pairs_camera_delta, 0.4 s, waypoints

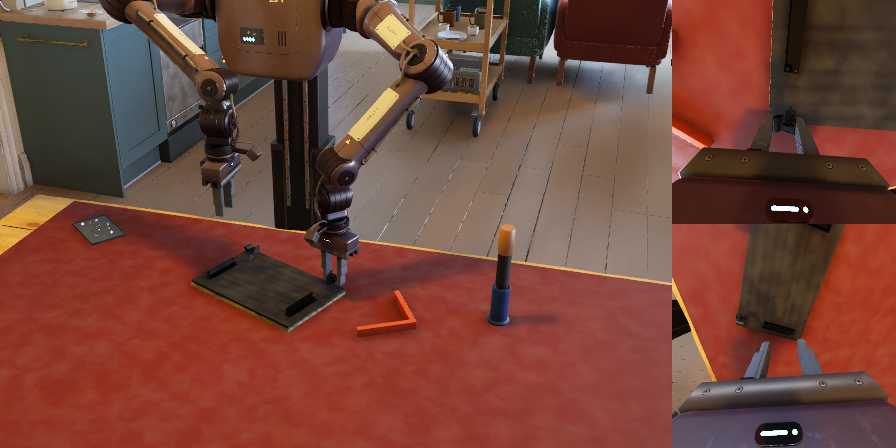R -256 -40 1828, 1 89 46, -30 44 -85, 38. L -4 123 1857, 0 89 46, -77 -29 56, 30. Base. Camera 1007, -1 -89 -46

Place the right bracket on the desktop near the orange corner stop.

R: rotation rx=+0.0 ry=+0.0 rz=-0.1 | L: position x=-1 y=+9 z=+1 rotation rx=+0.1 ry=-0.5 rz=-0.2 grip=-30 | base forward=+0 left=+0 turn_left=+0.0
